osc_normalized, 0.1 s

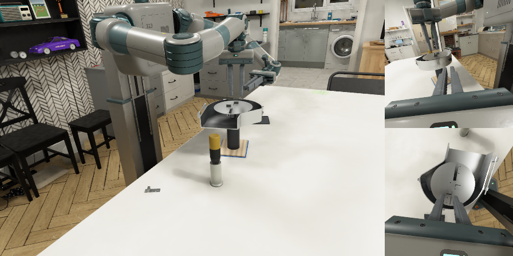R 495 10 242, -1 0 -100, -95 -31 1, 28. L 458 219 201, -17 -97 -15, -98 17 0, 10. Base. Camera 925 -927 563, -52 74 -42, 83 55 -8

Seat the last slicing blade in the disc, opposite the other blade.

[-0.016, -0.055, 0.025, -0.004, 0.002, -0.043, 0.57, 0.000, 0.000, 0.000, 0.000, 0.000, 0.000, 0.84, 0.000, 0.000, 0.000]
